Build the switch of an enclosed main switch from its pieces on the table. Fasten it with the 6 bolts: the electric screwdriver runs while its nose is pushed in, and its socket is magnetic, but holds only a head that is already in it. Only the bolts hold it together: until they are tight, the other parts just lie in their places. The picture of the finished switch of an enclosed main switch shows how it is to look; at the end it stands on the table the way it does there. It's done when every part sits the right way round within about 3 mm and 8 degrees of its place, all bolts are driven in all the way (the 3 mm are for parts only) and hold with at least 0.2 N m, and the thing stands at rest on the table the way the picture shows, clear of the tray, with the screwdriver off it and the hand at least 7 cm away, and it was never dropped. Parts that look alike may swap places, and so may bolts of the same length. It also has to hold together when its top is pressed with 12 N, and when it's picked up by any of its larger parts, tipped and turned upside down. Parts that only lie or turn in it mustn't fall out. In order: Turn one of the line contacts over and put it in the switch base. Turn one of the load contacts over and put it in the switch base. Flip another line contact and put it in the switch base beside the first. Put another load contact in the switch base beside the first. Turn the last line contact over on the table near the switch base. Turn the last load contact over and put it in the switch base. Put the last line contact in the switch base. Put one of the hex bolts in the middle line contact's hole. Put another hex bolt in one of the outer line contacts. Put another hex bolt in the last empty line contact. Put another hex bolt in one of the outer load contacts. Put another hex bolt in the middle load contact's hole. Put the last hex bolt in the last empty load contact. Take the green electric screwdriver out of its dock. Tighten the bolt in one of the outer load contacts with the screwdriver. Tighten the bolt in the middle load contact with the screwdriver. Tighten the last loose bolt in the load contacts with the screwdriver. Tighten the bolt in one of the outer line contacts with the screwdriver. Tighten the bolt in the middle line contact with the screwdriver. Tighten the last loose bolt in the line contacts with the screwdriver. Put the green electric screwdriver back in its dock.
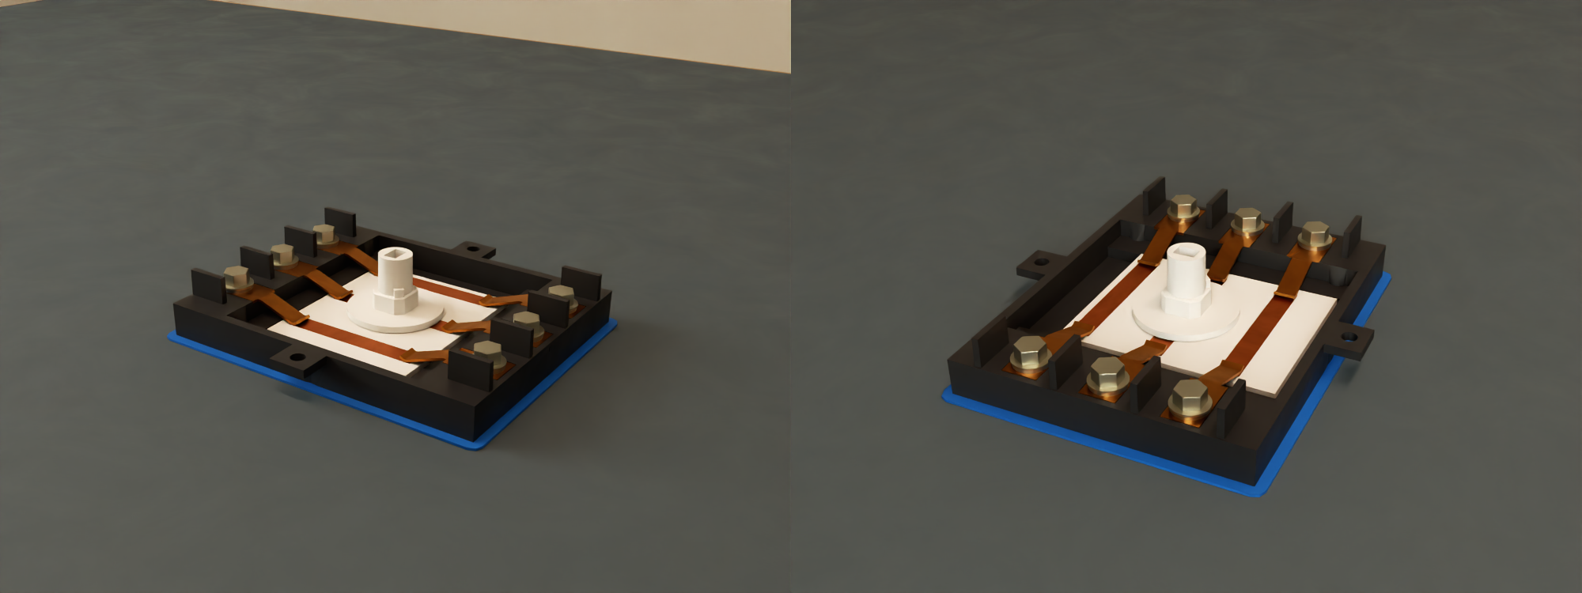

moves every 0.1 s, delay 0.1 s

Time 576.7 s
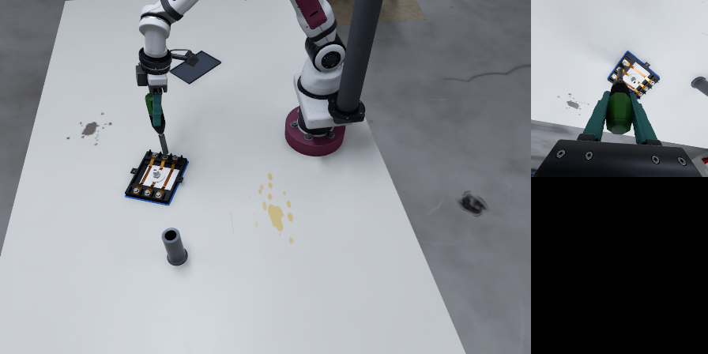C551 R440685444482598494531500405034

R510499498
hold
hold
hold
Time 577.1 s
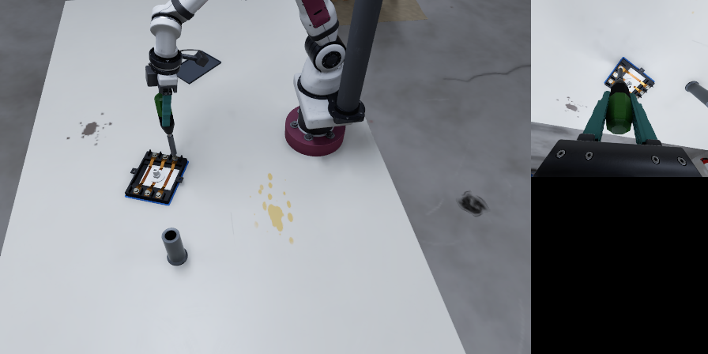C551 R444684443482598494531500405034

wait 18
R500500500
R500501499
R500503499
R501504500
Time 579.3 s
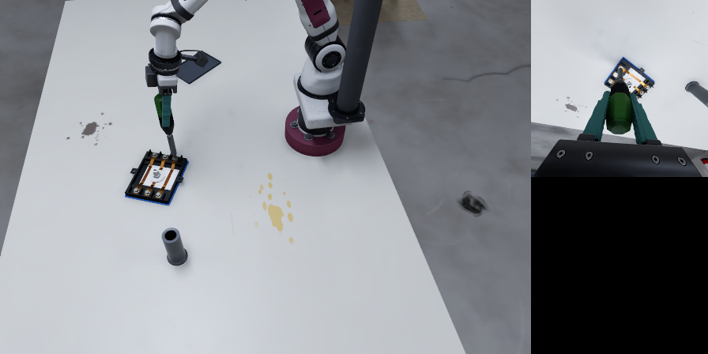C551 R444685443482598494531500405034

R501504500
R500503500
R500503500
R500502500
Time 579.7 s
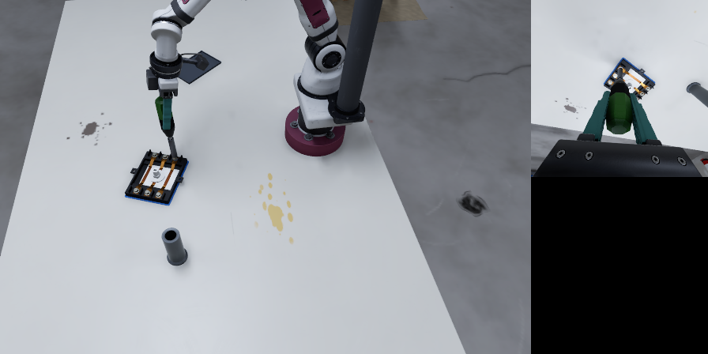C551 R444687443482598494531499405034

R500503500
R500504500
R500504500
hold
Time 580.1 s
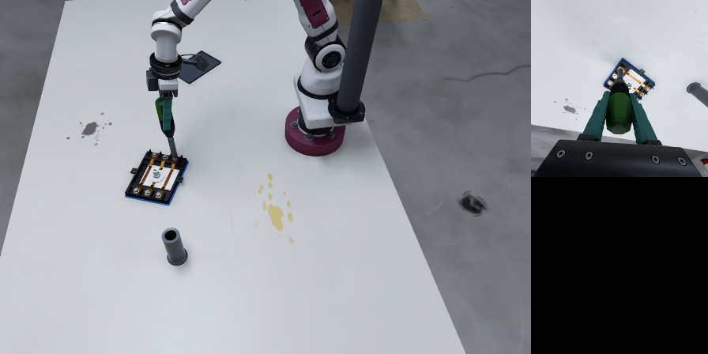C551 R444688443483598494531499405034

R499503500
hold
hold
hold
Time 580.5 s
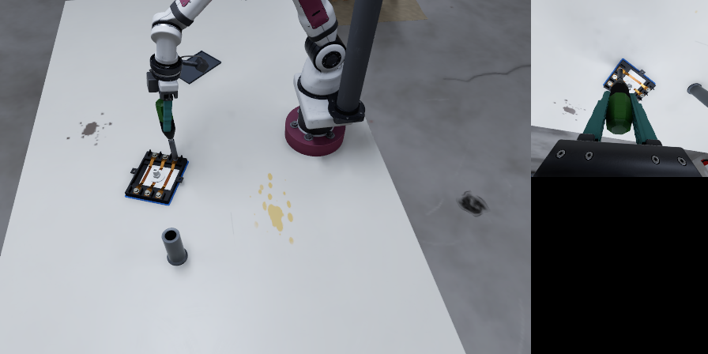C551 R444688443483598494531499405034

R500501500
hold
hold
hold
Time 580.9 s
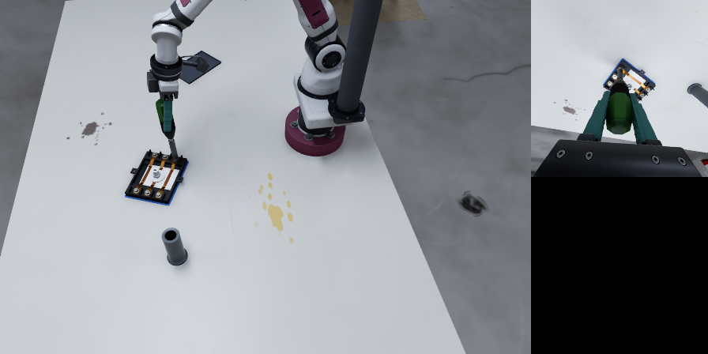C551 R444688443483598494531499405034

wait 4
R500502500
R500503500
R500503500
R500503500
R500503500
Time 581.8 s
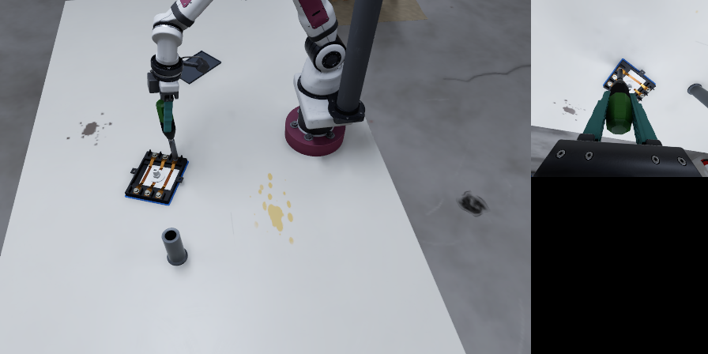C551 R444689443482598494531499405034

R500504500
hold
hold
R500503500
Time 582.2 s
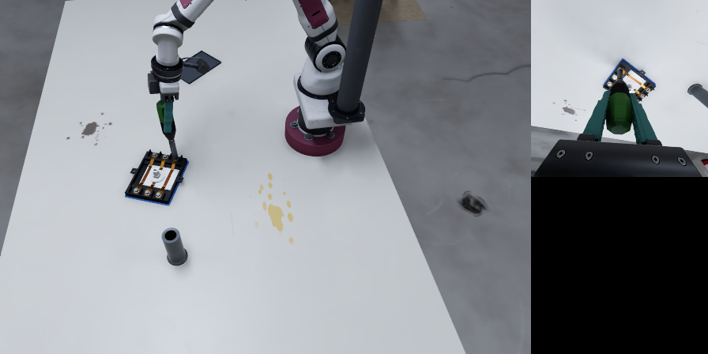C551 R444689443482598494531499405034

R500504500
hold
R500504500
hold
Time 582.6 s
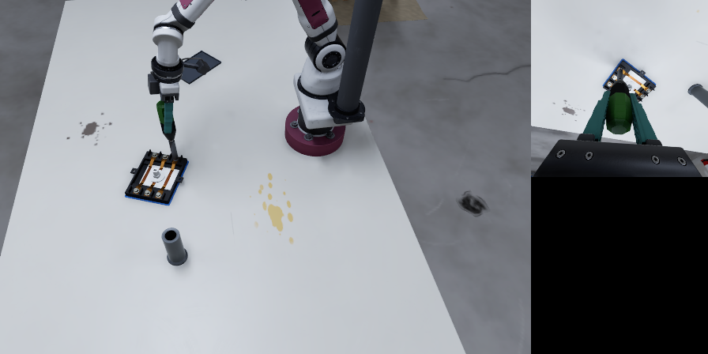C551 R444690443482598494531499405034

hold
R500503501
R500504501
hold
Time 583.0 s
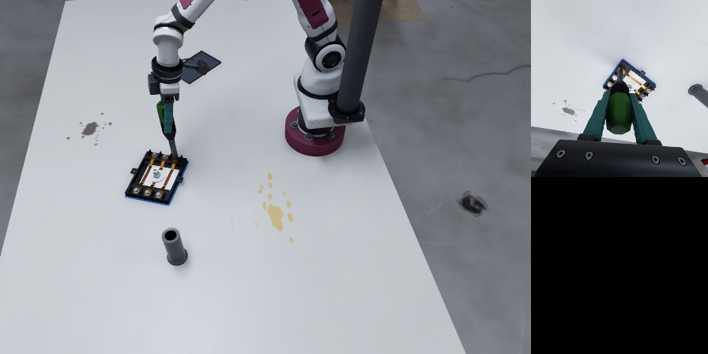C551 R444690443482598493531499405034

hold
R500503500
R500504500
hold
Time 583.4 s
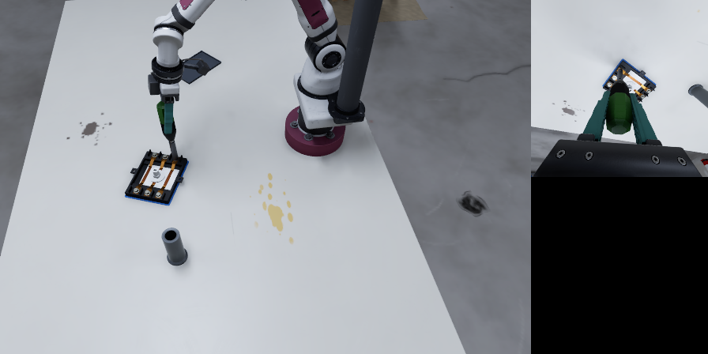C551 R444690443482598494531499405034

hold
hold
hold
hold
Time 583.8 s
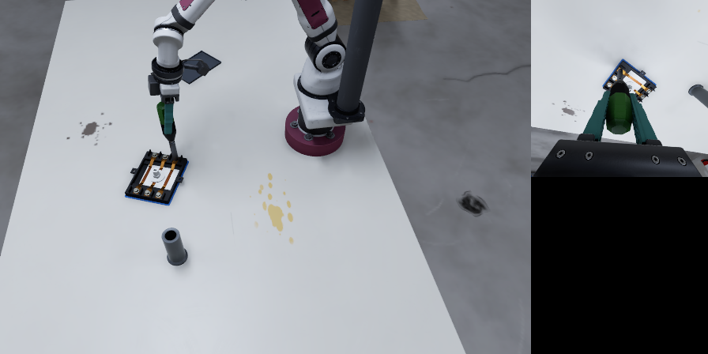C551 R444691443482598493532499405034

hold
hold
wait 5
R500502500
R500500501
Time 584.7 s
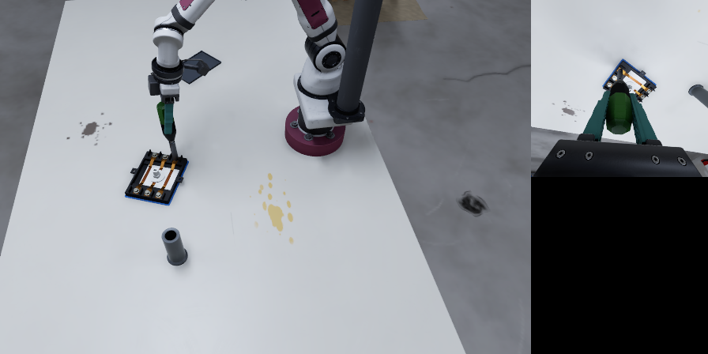C551 R444690443482598494531499405034

R500496501
R500493500
R500489500
R500485500
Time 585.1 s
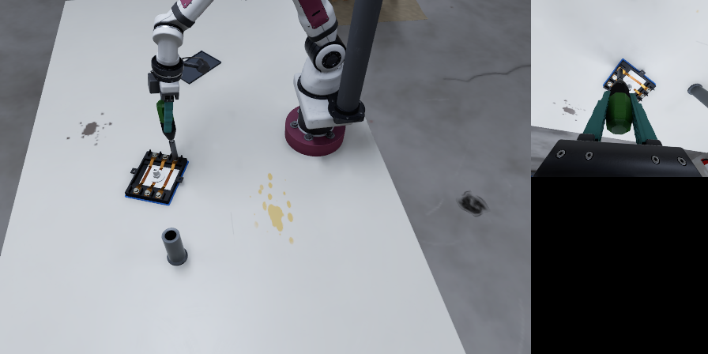C551 R444688443482598494531500405034

R499488500
R500492500
R500496500
hold
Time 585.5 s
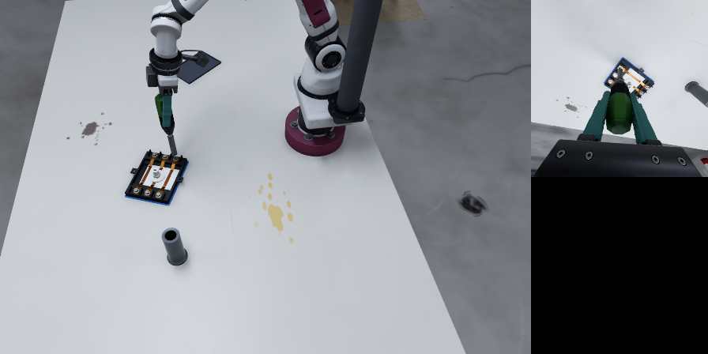C551 R444684443482598494531499405034

hold
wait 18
R500498500
R500497500
R500493498500499500500
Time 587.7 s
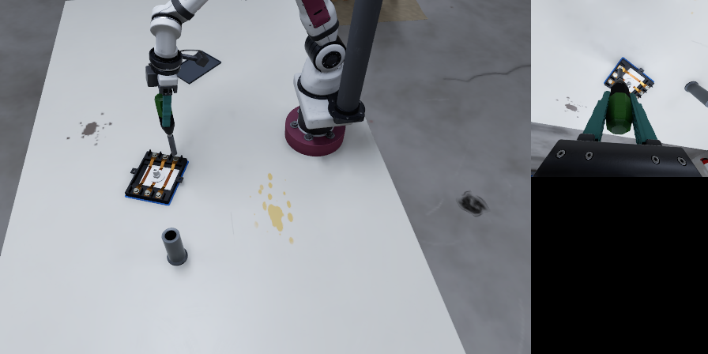C551 R444684443482598494531499405034

R501488494500497500500
R503484484500493499500
R504483471501487498500
R505484460501482498500
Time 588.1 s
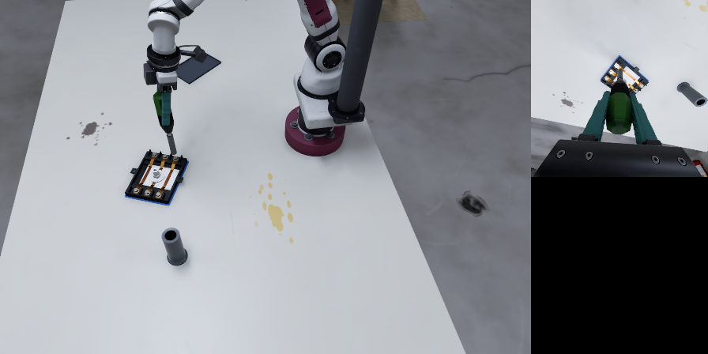C551 R445678436484599493541500409034

R505487452500479498500
R506489448500477498500
R507489448500477499500
R508488448500478499500
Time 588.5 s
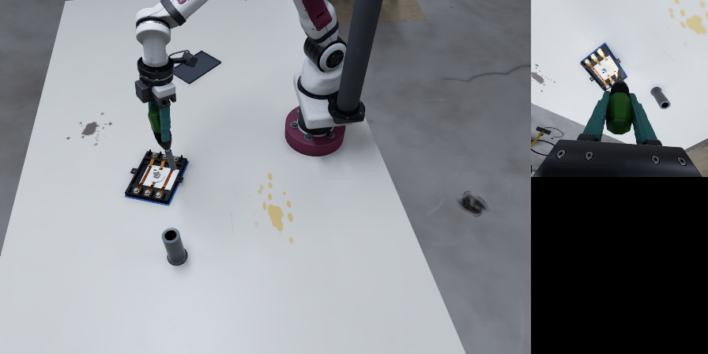C551 R447674417489599491565500424034

R507487448499479499500
R507487447498479499500
R506488448498480500500
R506488448498481500500
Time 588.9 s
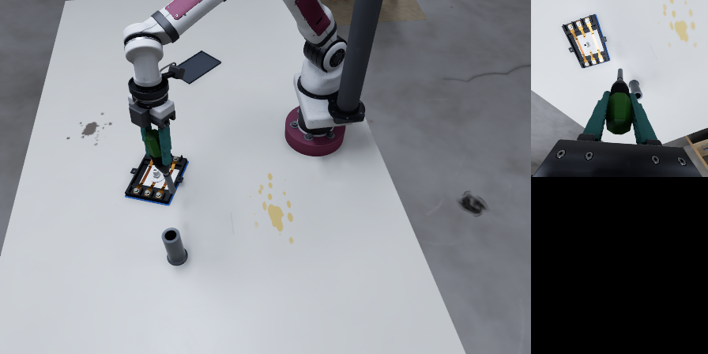C551 R451668393494599488587499450034

R507489449497481501500
R506493454496483501500
R505499463496487501500
R504507475497492501500
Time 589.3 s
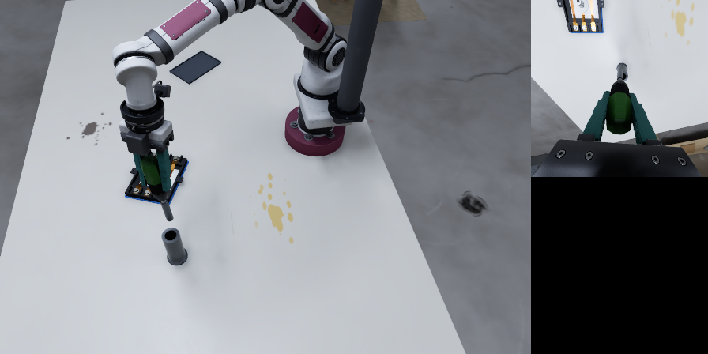C551 R454665375497599484596499471034

R502516487498496501500
R501523495499498500500
R500529500
R500533501
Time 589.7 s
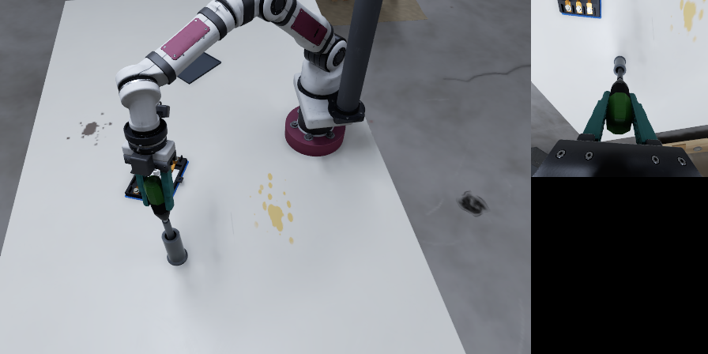C551 R455673370497598482597499477034

R500535500
R500533500
R500527501
R500519501
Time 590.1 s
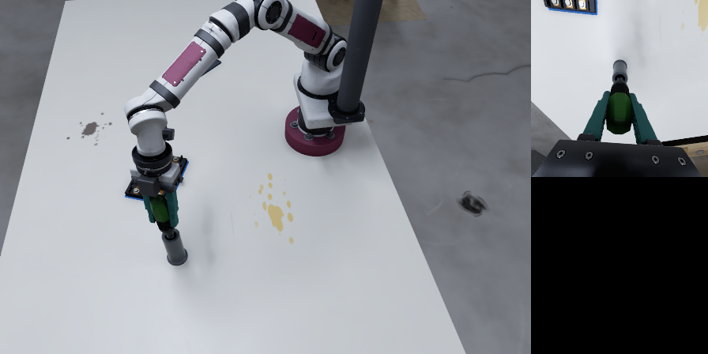C551 R454689370497598482597499476034

R501512501
R501506501
hold
R500500500
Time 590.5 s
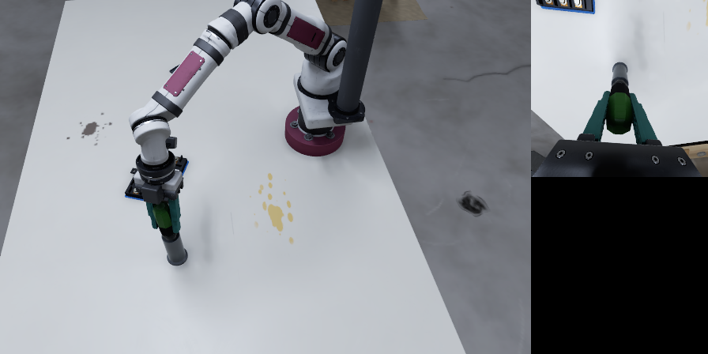C551 R455693370497598482597499476034

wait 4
R500501500500500500514
hold
hold
hold
R500500500500500500510
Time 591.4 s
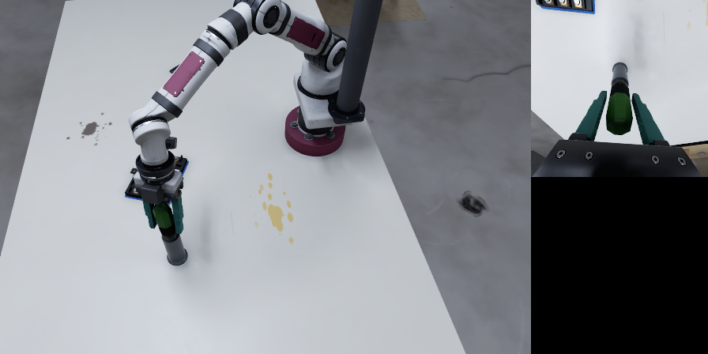C551 R455693370497598482597499476048

R500498500
R500495500
R500490500
R500484500
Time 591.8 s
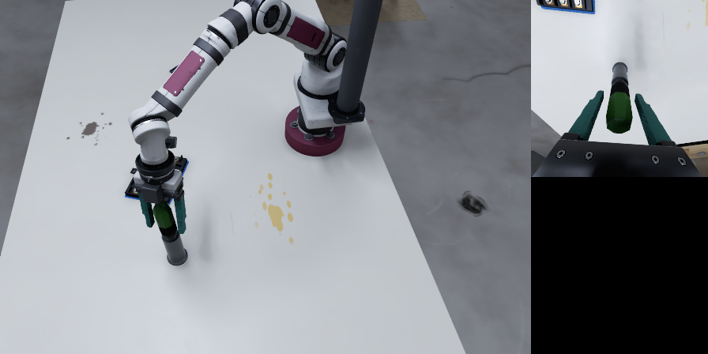C551 R455691370497598482597499476058

R500476500
R500471500
R500467500
R500467500
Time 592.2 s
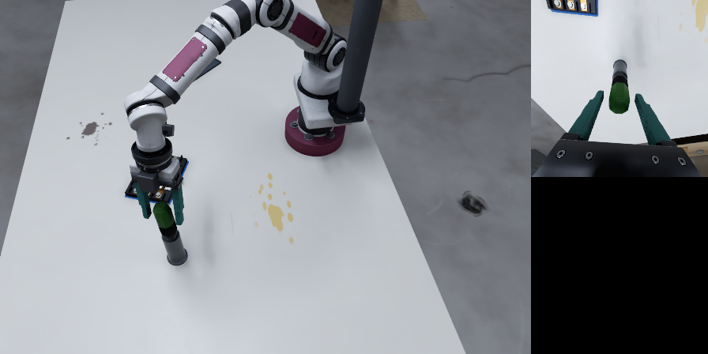C551 R455681370497598482597499476058

R499471500
R499478500
R500486499
R501492500
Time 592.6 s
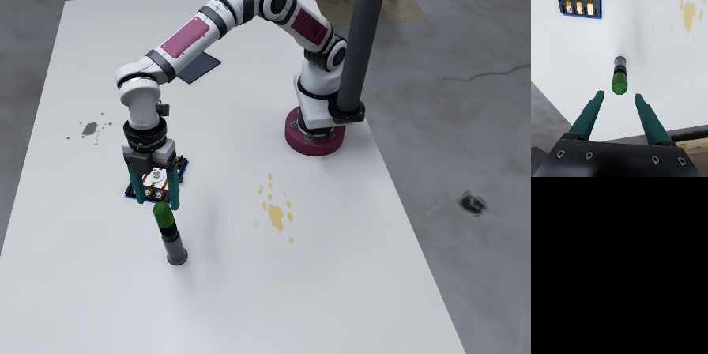C551 R454669370497598482597499477058

hold
R500499500
hold
hold
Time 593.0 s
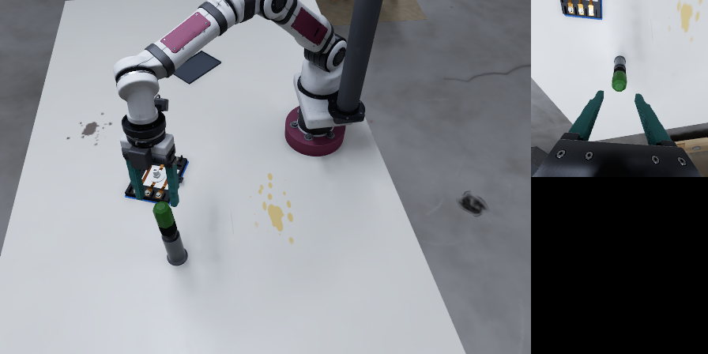C551 R455668370497598482597499477058

hold
hold
hold
hold
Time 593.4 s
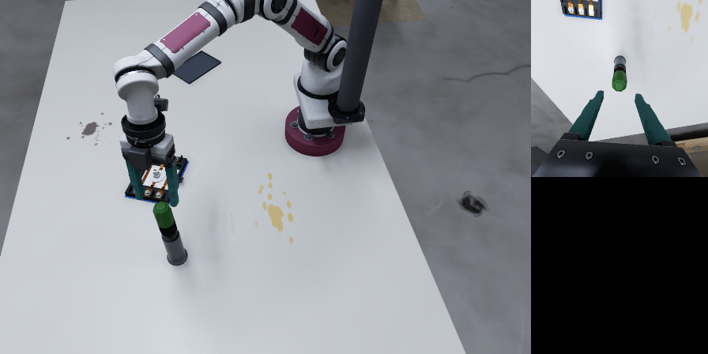C551 R455668370497598482597499477058

hold
hold
hold
hold
